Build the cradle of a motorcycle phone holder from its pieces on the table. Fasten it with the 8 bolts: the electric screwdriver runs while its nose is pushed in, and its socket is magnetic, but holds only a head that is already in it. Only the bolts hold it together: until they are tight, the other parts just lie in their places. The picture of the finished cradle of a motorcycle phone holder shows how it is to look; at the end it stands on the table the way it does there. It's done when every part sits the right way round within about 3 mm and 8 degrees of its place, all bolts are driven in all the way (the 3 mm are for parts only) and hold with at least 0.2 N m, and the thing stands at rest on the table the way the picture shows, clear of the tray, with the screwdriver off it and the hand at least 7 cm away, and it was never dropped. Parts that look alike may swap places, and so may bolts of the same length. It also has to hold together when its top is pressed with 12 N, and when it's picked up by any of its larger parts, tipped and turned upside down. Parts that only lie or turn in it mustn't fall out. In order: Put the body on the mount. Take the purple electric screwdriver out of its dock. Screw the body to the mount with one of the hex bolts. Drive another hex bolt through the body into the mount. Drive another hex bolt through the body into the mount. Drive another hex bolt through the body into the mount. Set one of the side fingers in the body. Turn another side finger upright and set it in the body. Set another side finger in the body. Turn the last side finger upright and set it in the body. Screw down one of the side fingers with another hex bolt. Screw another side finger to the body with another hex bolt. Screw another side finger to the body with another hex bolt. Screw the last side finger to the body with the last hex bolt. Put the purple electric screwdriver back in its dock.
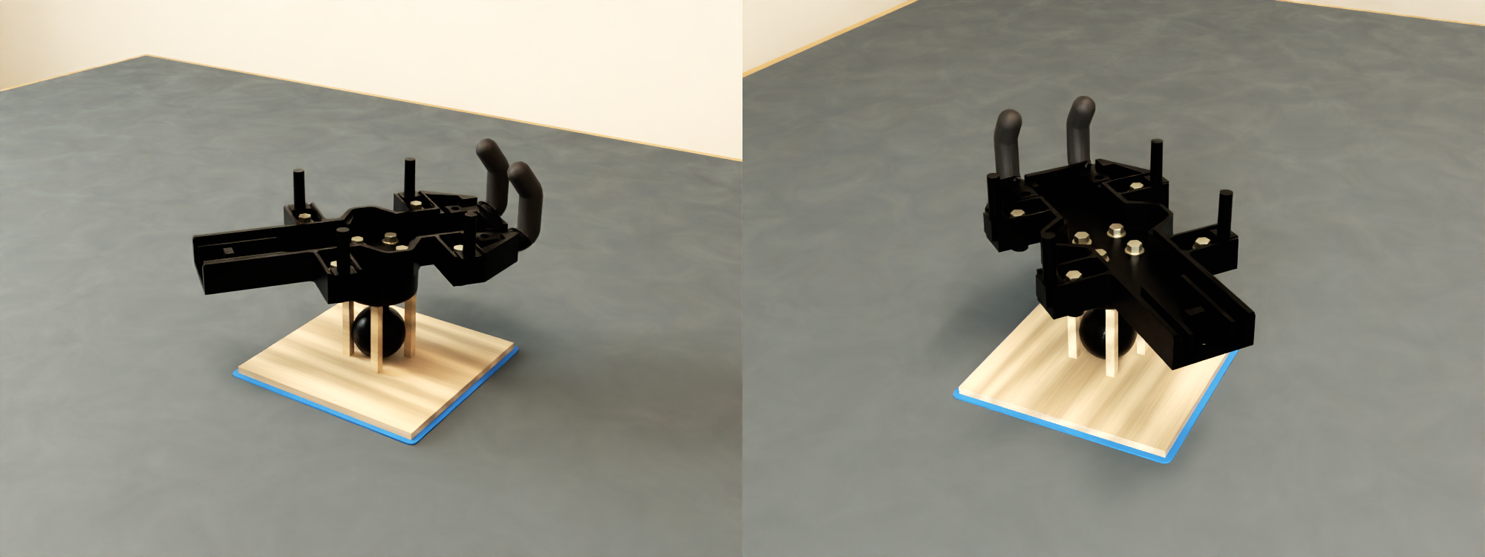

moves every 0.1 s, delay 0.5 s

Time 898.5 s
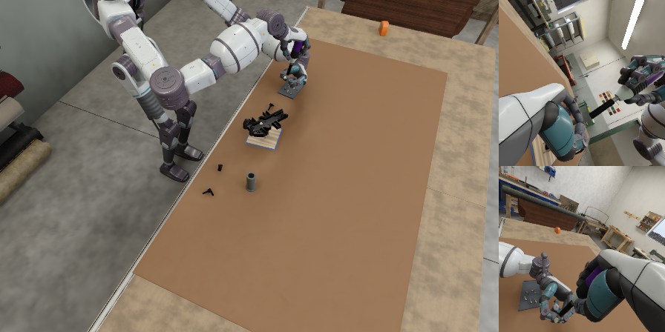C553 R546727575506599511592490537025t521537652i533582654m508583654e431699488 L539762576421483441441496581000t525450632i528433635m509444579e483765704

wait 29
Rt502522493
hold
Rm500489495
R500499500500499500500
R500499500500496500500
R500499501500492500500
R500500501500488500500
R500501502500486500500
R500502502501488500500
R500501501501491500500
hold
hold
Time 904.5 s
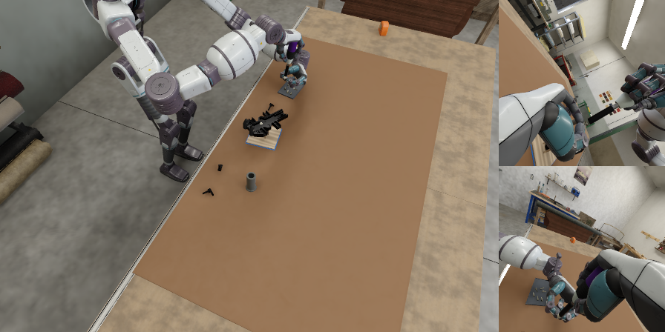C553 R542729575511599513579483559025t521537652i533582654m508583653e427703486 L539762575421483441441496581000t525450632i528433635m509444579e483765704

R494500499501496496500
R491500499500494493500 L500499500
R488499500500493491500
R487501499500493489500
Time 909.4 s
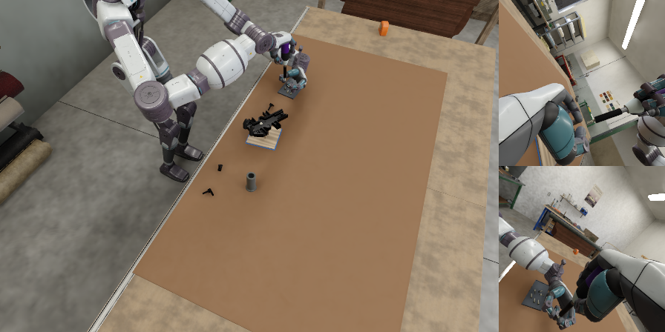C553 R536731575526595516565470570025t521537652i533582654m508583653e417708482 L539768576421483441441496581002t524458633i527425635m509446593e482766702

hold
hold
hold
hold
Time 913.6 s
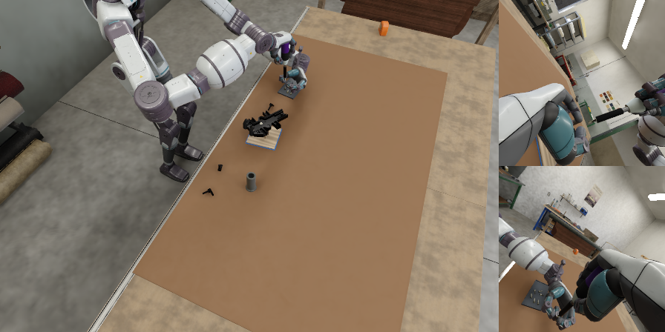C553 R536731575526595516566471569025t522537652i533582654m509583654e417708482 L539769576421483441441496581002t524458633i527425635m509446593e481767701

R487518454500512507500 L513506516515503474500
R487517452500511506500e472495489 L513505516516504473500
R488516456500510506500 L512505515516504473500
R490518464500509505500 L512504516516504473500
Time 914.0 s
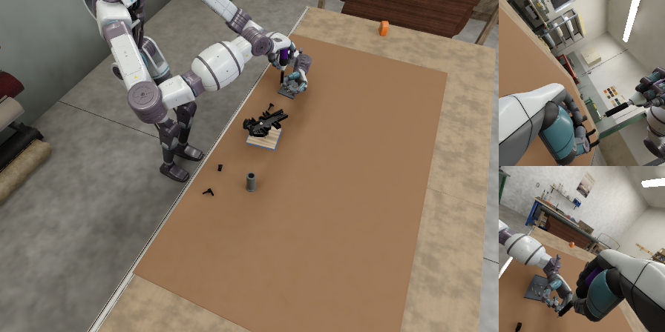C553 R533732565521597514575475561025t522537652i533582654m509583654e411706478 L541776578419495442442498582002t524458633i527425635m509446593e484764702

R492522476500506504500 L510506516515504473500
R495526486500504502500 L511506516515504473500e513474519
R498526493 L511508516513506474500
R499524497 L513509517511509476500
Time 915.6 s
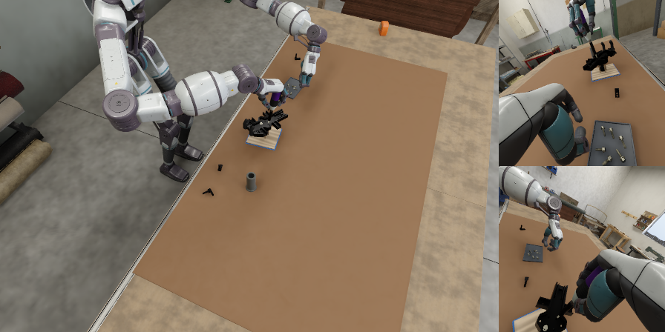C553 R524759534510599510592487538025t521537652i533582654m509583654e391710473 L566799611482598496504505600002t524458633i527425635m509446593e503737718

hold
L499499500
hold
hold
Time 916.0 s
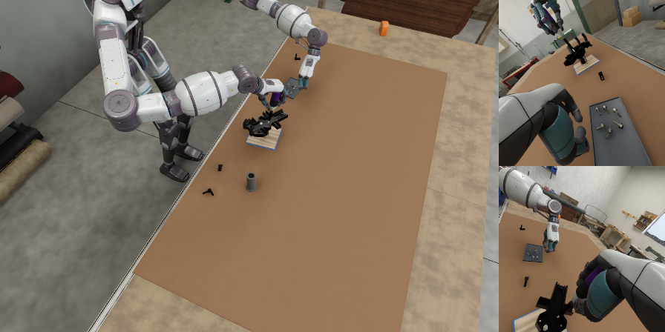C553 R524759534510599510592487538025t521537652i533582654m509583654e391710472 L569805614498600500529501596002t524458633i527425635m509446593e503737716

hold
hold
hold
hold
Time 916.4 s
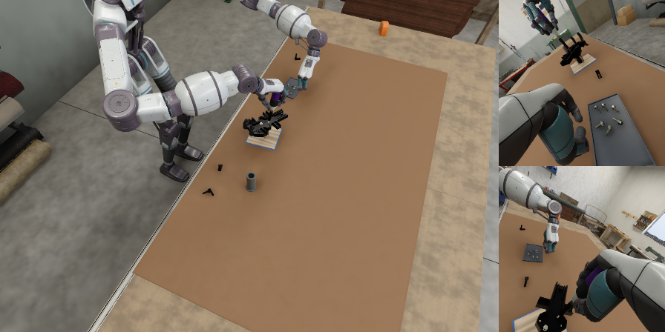C553 R524759534510599510592487538025t522537652i533582654m509583654e391710472 L569806614500600500531500595002t524458633i527425635m509446593e503737716

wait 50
Rm500488495
hold
hold
hold
hold
hold
hold
hold
hold
hold
hold
R499500500
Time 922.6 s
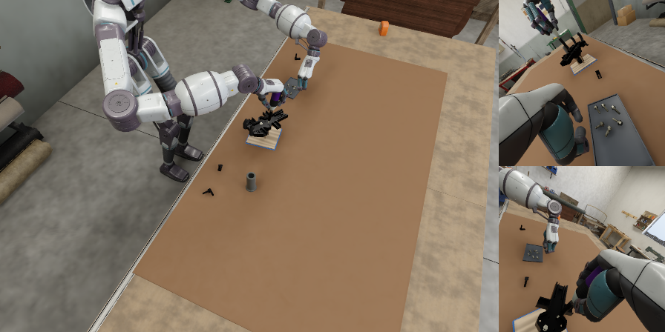C553 R524759534510599510592487538025t522537652i533582654m510583653e391710472 L569806614500600500531500595002t524458633i527425635m509446593e503737716

R499502500
R499504500
R499505500
R500504500
R500502500
R500501500
R500501500
hold
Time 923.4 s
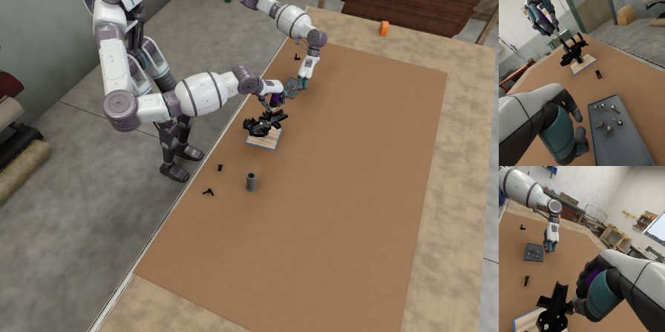C553 R524760534510599510592487538025t522537652i533582654m510583653e391711473 L569806614500600500531500595002t524458633i527425635m509446593e503738716

R500500500
R498500500499500499500
R495500501499500497500e492498497
R493500501498500495500
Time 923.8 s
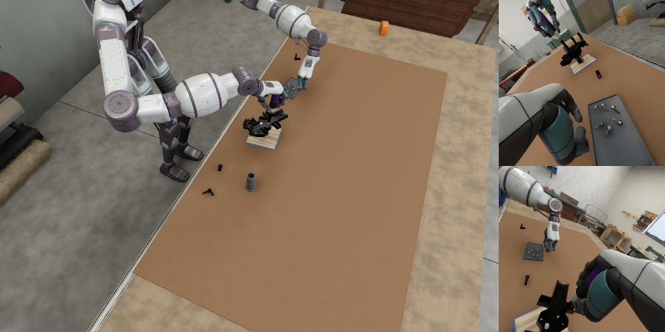C553 R524762534510599510592487538025t522537652i533582654m510583653e391711473 L569806614500600500531500595002t524458633i527425635m509446593e503737716

R492500501498500494500
R493499502499500494500
R493499502499500495500
R493500502498500495500i498490497
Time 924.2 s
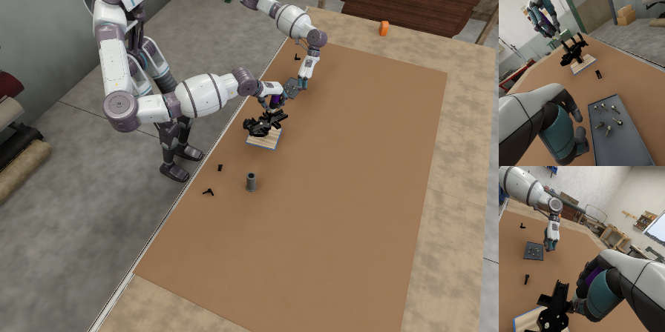C553 R524762534511599510591486538025t522537652i533582654m510583653e390712473 L569806614500600500531500595002t524458633i527425635m509446593e503737716

R495501502498500496500
R497502501
R499502501
R500503501
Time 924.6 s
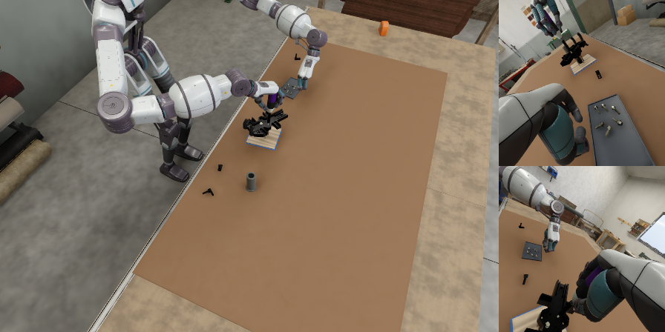C553 R521762534519598508590480538025t522537652i533582654m510583653e385712472 L568806614500600500531500595002t524458633i527425635m509446593e503738716

R500502500
hold
hold
hold
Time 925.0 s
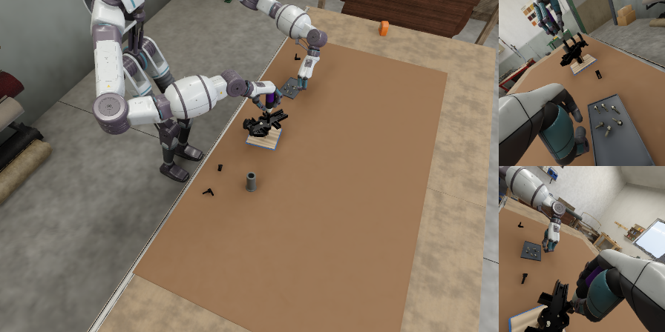C553 R520763535523597506589477539025t522537652i533582654m510583653e382713471 L568806614500600500531500595002t524458633i527425635m509446593e503738716

hold
hold
Rm499488495
R500501500
R500504500
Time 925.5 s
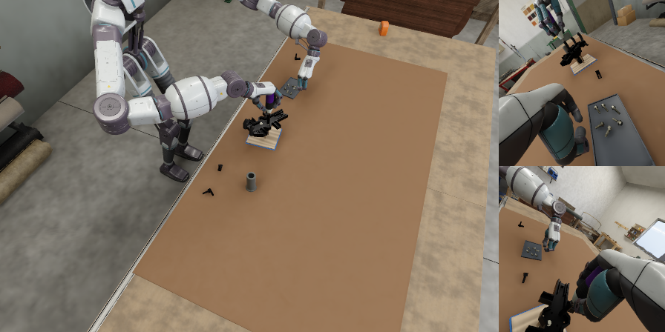C553 R520764535523597506589477539025t522537652i533582654m510583653e382713471 L569806614500600500531500595002t524458633i527425635m509446593e503738716

R500507500
R499509500
hold
R499506499
R500505499
R501505499
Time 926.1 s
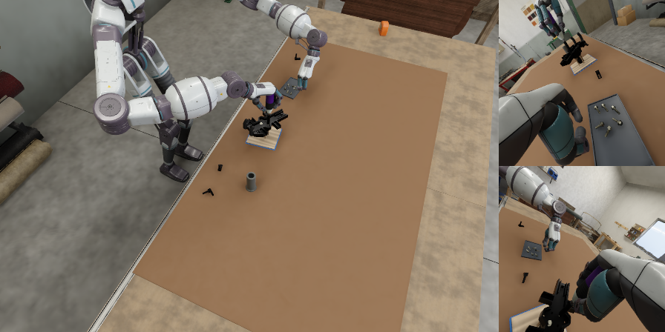C553 R520765535523597506589477539025t522537652i533582654m509583653e382713472 L569806614500600500531500595002t524458633i527425635m509446593e503738716

hold
R500505500
hold
R500506500
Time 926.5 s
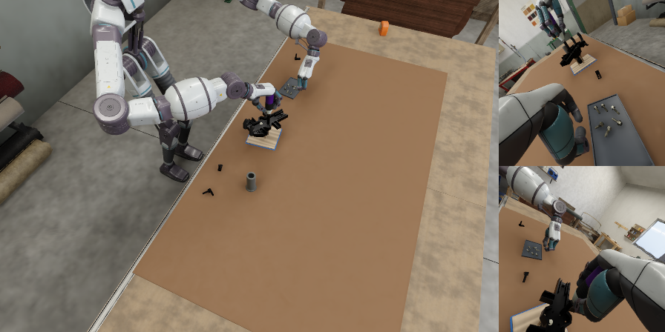C553 R519766535523597506589476539025t522537652i533583654m509583653e381714472 L568806615500600500531500595002t524458633i527425635m509446593e503738716

hold
R500505499i499490497
hold
hold
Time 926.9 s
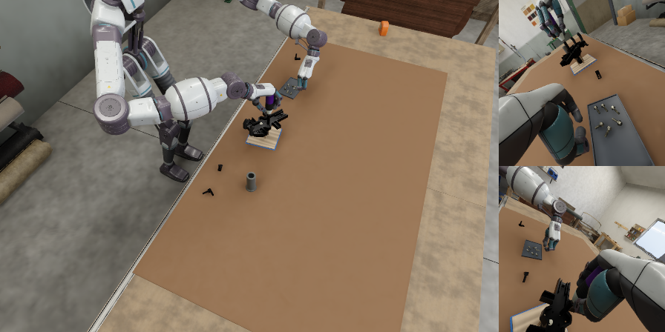C553 R520766535523597506589476539025t522537652i533582654m509583653e382714472 L568806615500600500531500595002t524458633i527425635m509446593e503738716

hold
Re496528510
hold
L500501500500501501500
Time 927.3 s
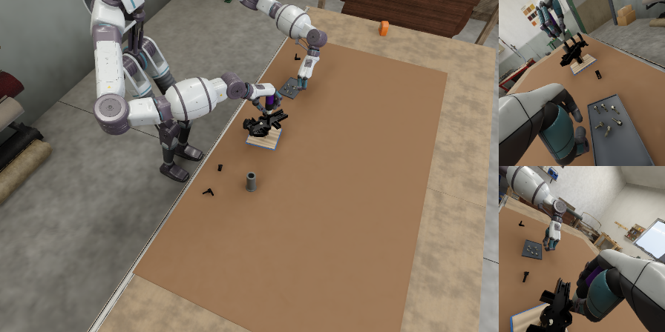C553 R520766535523597506589476539025t522537652i533582653m509583653e382714472 L568806615500600500531500595002t524458633i527425635m509446593e503738716

R500504499 L499501501501502502500
L496504503502504504500
L492506504504506506500
L491507504505507508500e507496485
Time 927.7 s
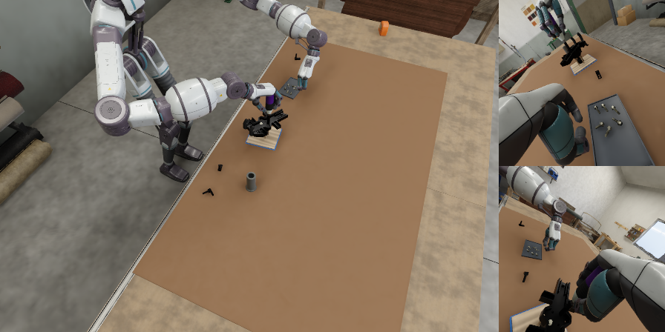C553 R520766535523597506589476539025t521537652i533582653m509583653e381717473 L568806615500600500531500595002t524458633i527425635m509446593e503738716

R500505499 L490509504505507509500
R500506499 L492510504504506508500
R500506500 L494512503503504506500
L498511502502503503500
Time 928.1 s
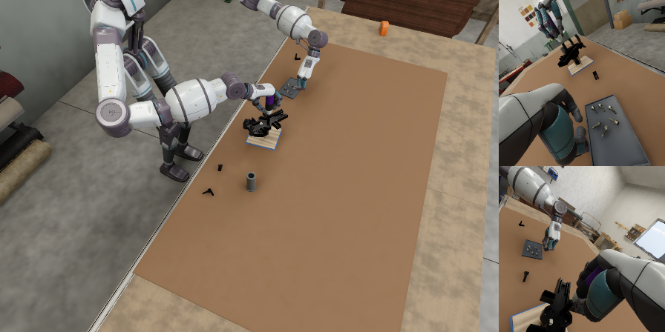C553 R520766535523597506589476539025t521537652i533582653m509583653e380721474 L567807616496600502535500594002t524458633i527425635m509446593e503738714

L499510501
L500508499
R500505499 L501506499
R500506499 L501503500
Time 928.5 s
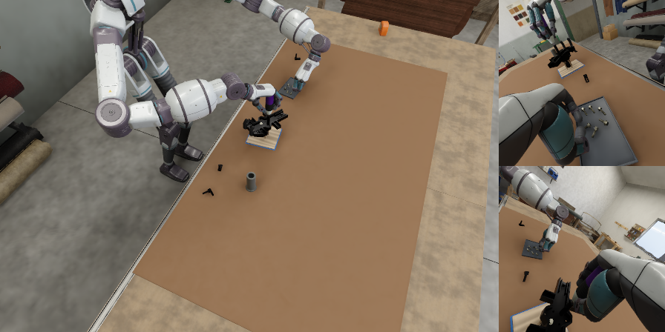C553 R520767535523597506589476539025t522537652i533582653m509583653e380721474 L562811617486599508544499590002t524458633i527425635m509446593e506737709

hold
Lt500501501i500500501
hold
hold
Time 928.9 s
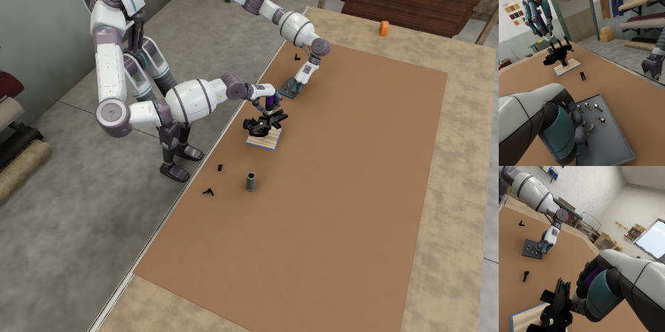C553 R520767535523597506589476539025t522537652i533582653m509583653e381721474 L562814618484598510545498589002t524458633i527425635m509446593e506738705

R501506499t508523493
hold
Lt500498500i500502500
R500505499 Lt500497499i500503499m500500499
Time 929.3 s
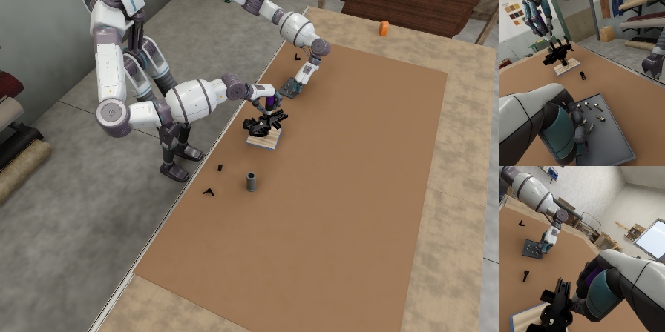C553 R520767535523597506589476539025t519537652i533582653m509584653e380721474 L562815618484598510545498589002t524458633i527425635m509446593e506738705

Lt501494497i501506497m500500496
Lt501492496i501508496
Lt501492497i501507497m500500496
Lm500500496
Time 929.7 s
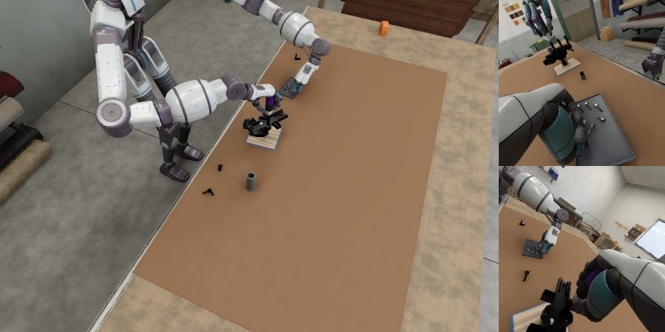C553 R520767535523597506589477539025t520537652i533582653m509584653e381721474 L562815618484598510545498589002t524458633i527425635m509446593e506738705

Rt505523492 Lt501495498i501505498m500500496
L500501499t501494498i501506498m500500496
R500506500 Lm500500496
Li501507497m500500496
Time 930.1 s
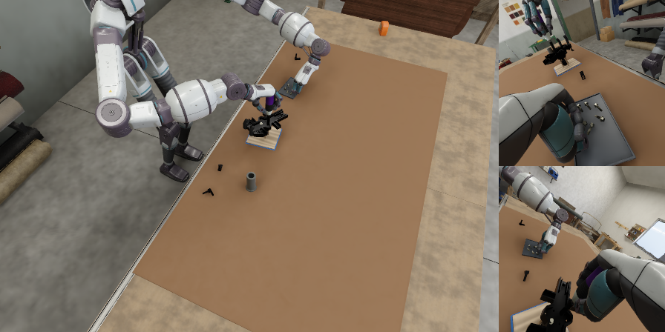C553 R520767535523597506589477539025t520537652i533582653m509584653e381721474 L562815618484598510545498589000t525452630i528432633m509446589e506739705

Lt500493498m500500496
Lt501493498m500499497
hold
L501499500m500499499
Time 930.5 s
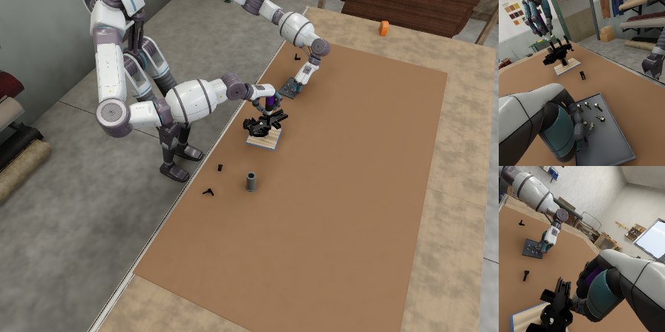C553 R520767535523597506589477539025t521538652i533582653m509584653e381721474 L562815618484598510545498589000t525451631i528432634m509446584e506739705

L501495500
L501490500
L501489500i502508496
Rt505523493 L500493499
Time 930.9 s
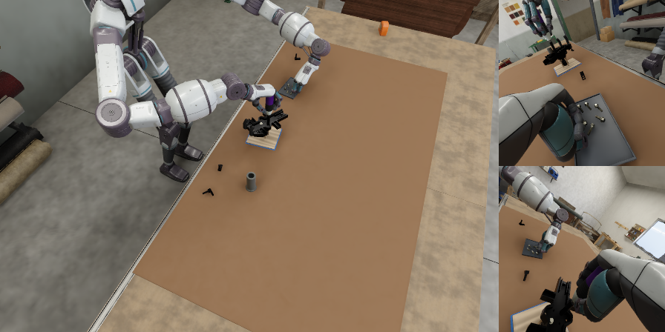C553 R520767535523597506589477539025t521538652i533582653m509584653e381721474 L562815618484598510545498589000t524450632i528432634m509445579e506739705

hold
hold
Lt501493496
hold
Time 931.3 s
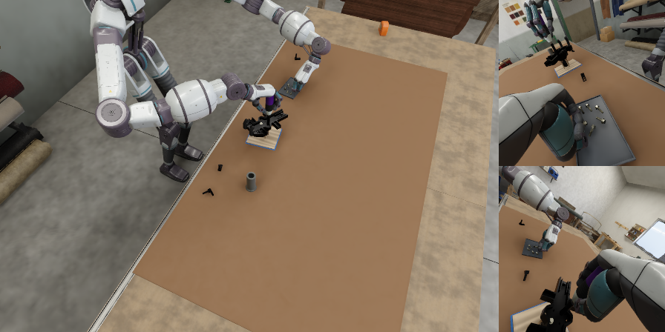C553 R520767535523597506589477539025t521538652i533582653m509584653e381721474 L562812618484598510545498589000t525450632i528432634m509444579e506738706

hold
Rt505523492
hold
hold
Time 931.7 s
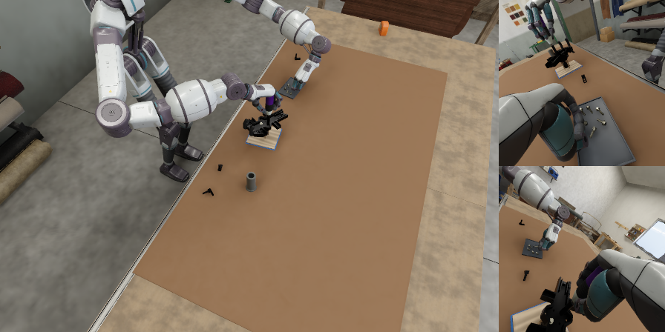C553 R520767535523597506589477539025t521537652i533582653m509583653e381721474 L562811618484598510545498589000t525450632i529433635m509444579e506737706

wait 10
R500505500t505523492
R500502500
R500499500
R500496500
R500494500
R500490500
R499485500
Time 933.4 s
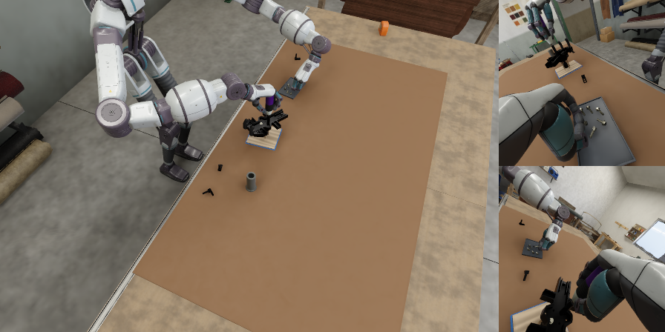C553 R520767535523597505589477539025t521538652i533582653m509583653e381721474 L562811618484598510545498589000t525450632i529433635m509444579e506737706

R499485501
R499491501
R500496501
hold
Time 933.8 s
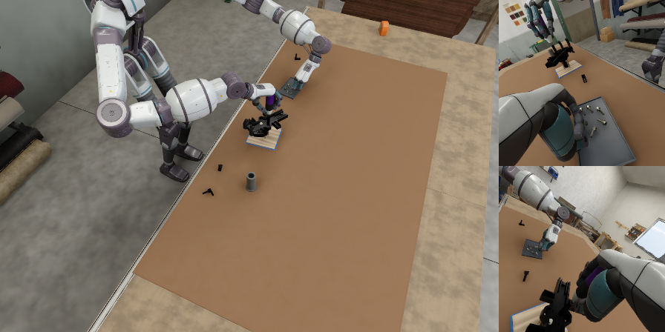C553 R520766535523597506589477539025t522537652i533583653m509583653e381721474 L562811618484598510545498589000t525450632i529433635m509444579e506737706

hold
hold
R499499500t503523492
hold
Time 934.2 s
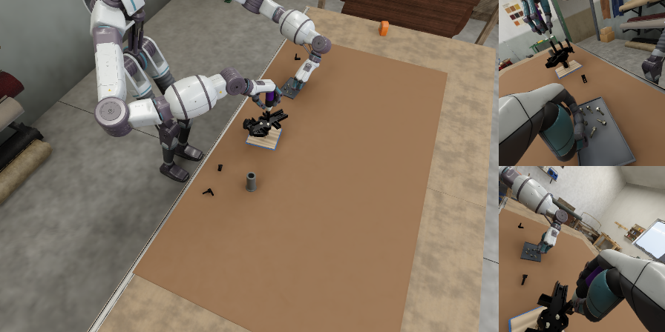C553 R519761535523597506589477539025t523537652i533583653m509583653e381719474 L562811618484598510545498589000t525450632i529433635m509444579e506737706

hold
hold
Rt502523492
hold
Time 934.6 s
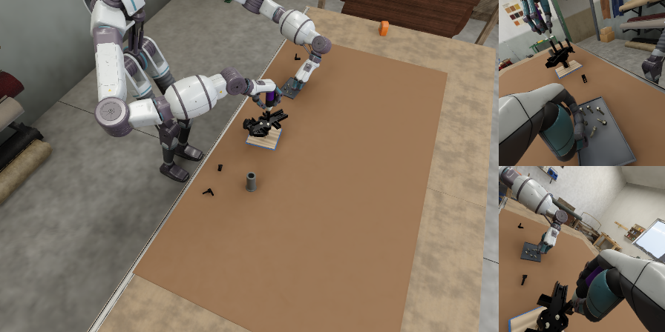C553 R520761535523597506589477539025t523537652i533583653m509583653e381719474 L562811618484598510545498589000t525450632i529433635m509444579e506737706

hold
hold
hold
hold
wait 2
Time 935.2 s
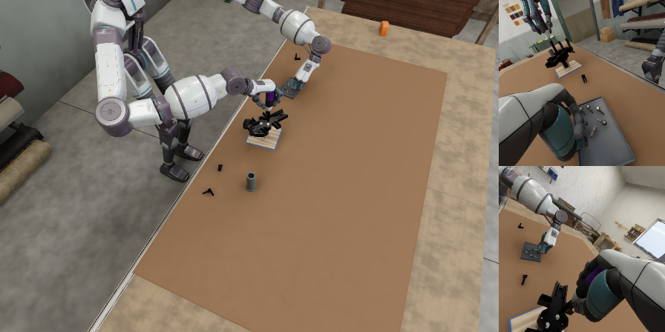C553 R519761535523597506589477539025t523538652i533583653m509583653e381719474 L562811618484598510545498589000t525450632i529433635m509444579e506737706

hold
hold
hold
hold
Rt502523492
Lt502493497
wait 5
Rt501523492
hold
hold
hold
hold
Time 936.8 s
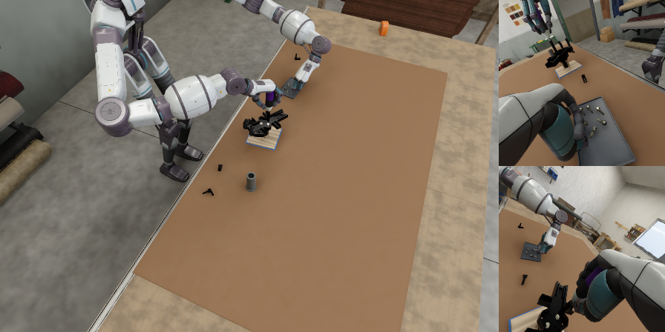C553 R519761535523597506589477539025t522538652i533583653m509583653e381719474 L562811618484598510545498589000t525450632i529433635m509444579e506737706

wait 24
Li501508495
R501496501 L500497501500498501500
R502492503 L501494501500495503500
R504486506501500501500 L501489500500489505500
R506481509 L500484499500484508500
R509474512500500502500 L498479495499480511500e497497514
R510470515500500502500 L495475490499476513500
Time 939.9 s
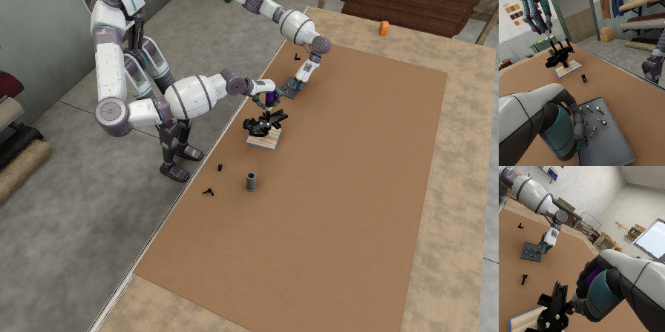C553 R519761535523597506589477539025t522538652i533583653m509583653e381719474 L562811618484598510545498589000t525450632i529433635m509444579e506737706

R511469516500500502500 L491474483499474514500
R511470517501500502500e525490503 L487475477499474514500
R513471519501500502500 L485475473499474514500
R516473522501500502500 L484475472499474514500
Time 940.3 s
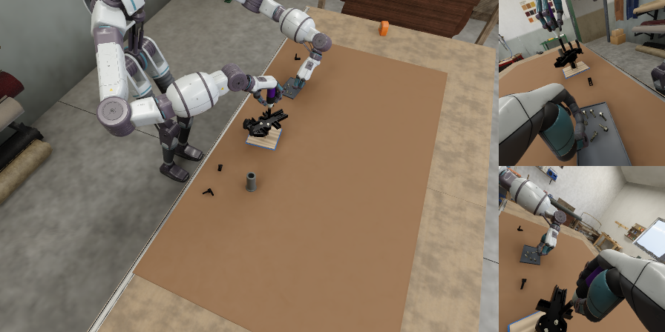C553 R521756537522597507589477538025t522538652i533583653m509583653e384718474 L562807617476597507532501595000t525450632i529433635m509444579e505737709

R518477525500500503500 L484477472498475516500
R519478526500500502500 L484477472496478517500
R518480527500500502500 L484479470493483520500e494509501
R517481526501500502500 L485482470490488522500
